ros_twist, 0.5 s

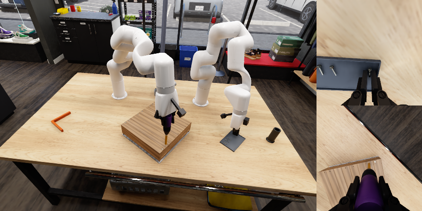R 591 85 279, 14 13 -98, 68 -73 0, 36. L 377 521 32, 10 14 -98, -80 60 0, 8. Camera 1147 87 807, -78 -7 -63, -11 99 3

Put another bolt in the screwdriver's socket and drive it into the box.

right_twist: {linear: {x: 0.000, y: 0.000, z: 0.000}, angular: {x: 0.00, y: 0.00, z: 0.00}}
right_gripper: {position: 0.000}
left_twist: {linear: {x: 0.004, y: -0.005, z: -0.007}, angular: {x: 0.00, y: 0.00, z: 0.00}}
left_gripper: {position: 0.009}
